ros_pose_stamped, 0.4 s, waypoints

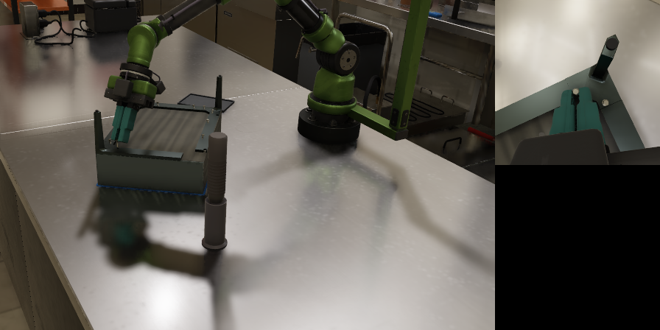R 604 25 107, 40 31 -86, 62 -78 1, 6. Camera 977 1098 604, -49 -75 -44, -85 52 5
pose: {position: {x: 0.6035, y: 0.0248, z: 0.1065}, orientation: {x: -0.910, y: -0.319, z: -0.250, w: 0.084}}
gripper: {position: 0.0060}

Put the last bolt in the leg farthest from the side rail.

pose: {position: {x: 0.6036, y: 0.0259, z: 0.1019}, orientation: {x: -0.911, y: -0.318, z: -0.249, w: 0.085}}
gripper: {position: 0.0000}
